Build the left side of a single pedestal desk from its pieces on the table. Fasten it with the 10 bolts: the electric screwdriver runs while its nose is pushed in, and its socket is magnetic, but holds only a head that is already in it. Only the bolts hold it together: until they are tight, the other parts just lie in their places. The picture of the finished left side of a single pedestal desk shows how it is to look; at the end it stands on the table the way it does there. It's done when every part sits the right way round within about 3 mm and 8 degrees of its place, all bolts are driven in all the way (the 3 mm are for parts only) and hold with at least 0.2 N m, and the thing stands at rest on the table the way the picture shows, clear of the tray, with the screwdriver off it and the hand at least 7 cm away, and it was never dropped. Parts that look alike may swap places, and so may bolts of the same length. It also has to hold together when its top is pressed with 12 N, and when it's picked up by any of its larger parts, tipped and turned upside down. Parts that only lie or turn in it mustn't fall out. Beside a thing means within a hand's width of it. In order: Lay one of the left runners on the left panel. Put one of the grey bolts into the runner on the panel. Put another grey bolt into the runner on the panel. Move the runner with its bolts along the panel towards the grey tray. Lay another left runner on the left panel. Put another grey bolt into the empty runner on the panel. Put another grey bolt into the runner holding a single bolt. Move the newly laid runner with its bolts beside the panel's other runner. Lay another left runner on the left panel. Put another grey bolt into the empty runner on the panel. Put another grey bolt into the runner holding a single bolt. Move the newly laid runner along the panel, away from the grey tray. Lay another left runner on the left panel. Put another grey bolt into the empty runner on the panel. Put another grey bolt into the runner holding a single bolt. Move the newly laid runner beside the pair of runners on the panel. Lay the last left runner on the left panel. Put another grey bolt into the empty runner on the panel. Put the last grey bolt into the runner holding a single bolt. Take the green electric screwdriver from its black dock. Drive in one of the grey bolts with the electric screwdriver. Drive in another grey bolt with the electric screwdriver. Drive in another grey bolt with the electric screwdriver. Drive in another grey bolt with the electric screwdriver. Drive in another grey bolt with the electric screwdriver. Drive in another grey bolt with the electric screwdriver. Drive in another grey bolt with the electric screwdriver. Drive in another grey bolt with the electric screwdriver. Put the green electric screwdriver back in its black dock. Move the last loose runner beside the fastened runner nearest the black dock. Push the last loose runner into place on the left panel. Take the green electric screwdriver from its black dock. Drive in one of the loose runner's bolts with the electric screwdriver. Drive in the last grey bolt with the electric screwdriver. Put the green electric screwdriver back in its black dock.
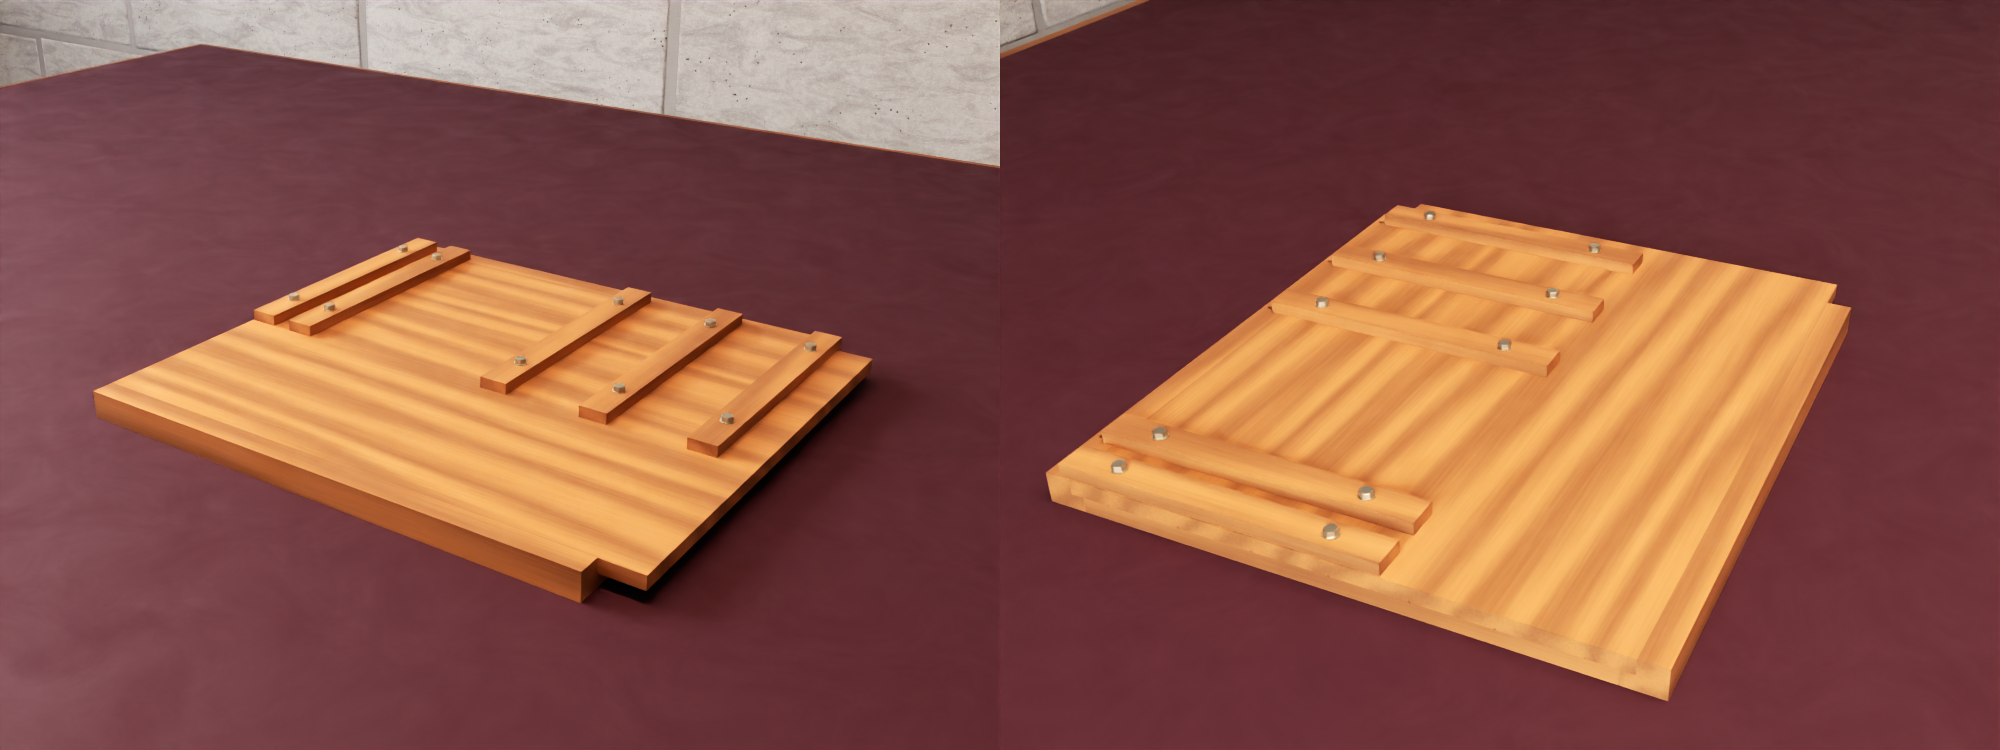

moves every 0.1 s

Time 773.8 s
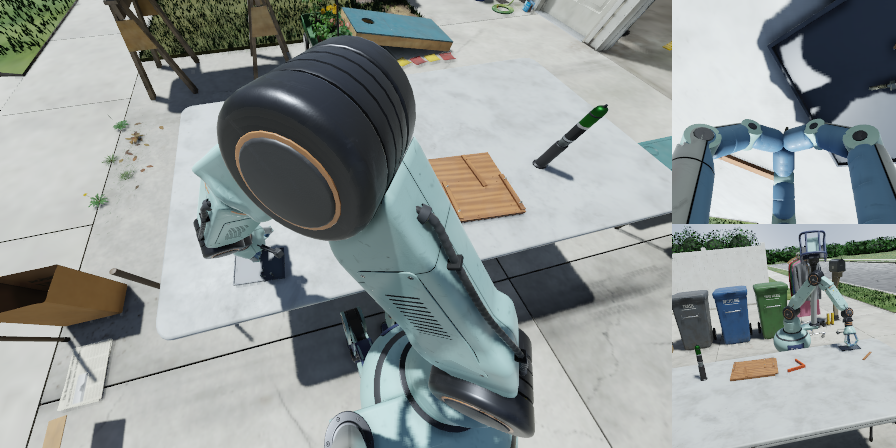C562 R440655314495594535421517441000t500491632i507504633m493504632e496530277 E486562

R515490507500503500500
R520492510499503500500
R525495512499504500500
R528498513499504500500
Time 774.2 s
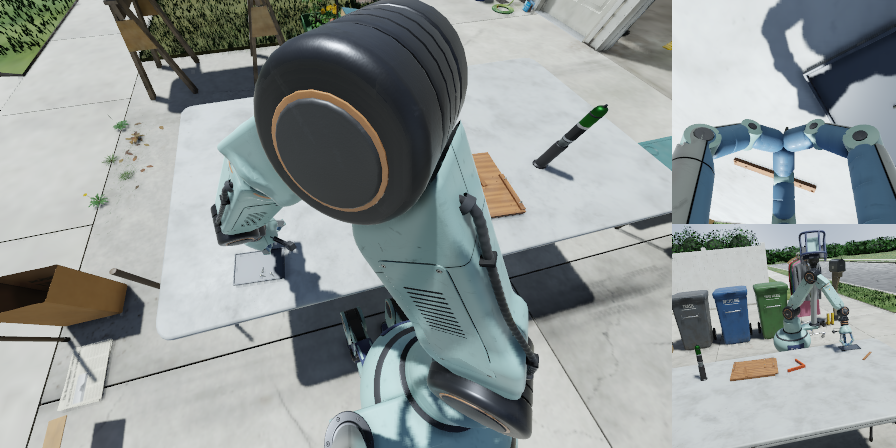C562 R449652319496594534418517446000t500491632i507504633m493504632e502526278 E486562

R529499514500504499500
R530499515500505499500
R530499514499505500500
R529499514499505500500
